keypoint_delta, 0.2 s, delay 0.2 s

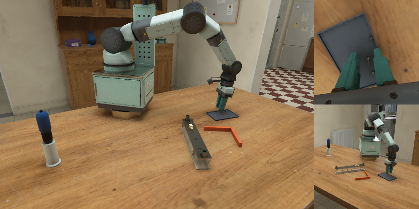R 351 430 972, -12 99 -2, -12 0 99, 27. Camera 472, 1 40 92, 100 -2 0

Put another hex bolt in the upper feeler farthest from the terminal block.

R501503500500500500500500500
